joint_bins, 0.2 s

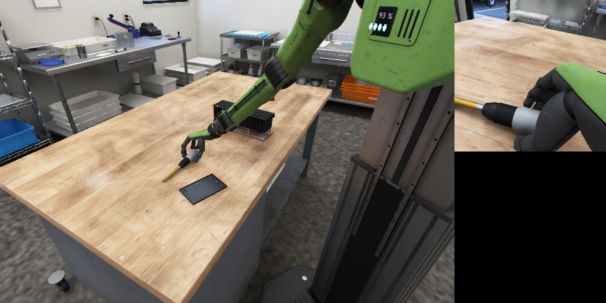R joints -18 42 44 15 91, 292 -590 21, 43 17 -88, 57 -81 12, 42, tips 15 18 124, 24 75 126, 6 75 126, -10 42 59. Torso joints 854. Base. Camera 522 267 606, -36 -76 -54, -91 42 0

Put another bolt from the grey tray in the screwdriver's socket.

125 130 132 126 130 128 128 125 128 128 130 128 128 129 128 128 127 131 128 128 128 128
